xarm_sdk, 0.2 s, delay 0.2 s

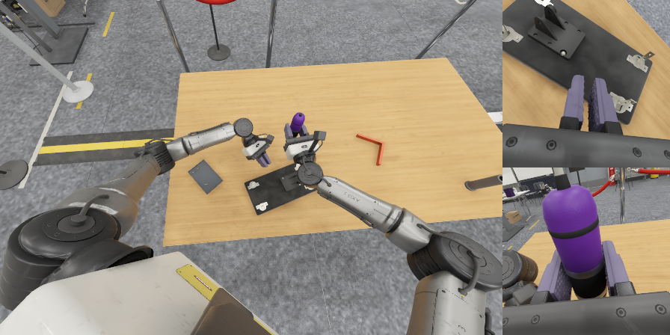R 564 98 1033, 69 73 3, 73 -69 0, 36. L 469 136 864, -20 -79 -58, -98 19 9, 10. Base. Head 34 68. Camera 207 31 1513, 30 20 -93, 56 -83 0
right.set_servo_cartesian([564.0, 97.6, 1033.2, 4.9, -88.3, -138.3])
right.set_gripper_position(327)
left.set_servo_cartesian([469.0, 136.4, 864.2, 171.3, -54.2, -93.8])
left.set_gripper_position(90)
base.move(0.0, 0.0, 0.0)
head.move(33.9, 68.5)

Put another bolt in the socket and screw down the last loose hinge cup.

right.set_servo_cartesian([562.6, 131.7, 1050.7, 6.0, -88.3, -126.6])
right.set_gripper_position(3)
left.set_servo_cartesian([430.3, 221.1, 885.7, 164.0, -40.9, -84.9])
left.set_gripper_position(94)
base.move(0.0, 0.1, 0.0)
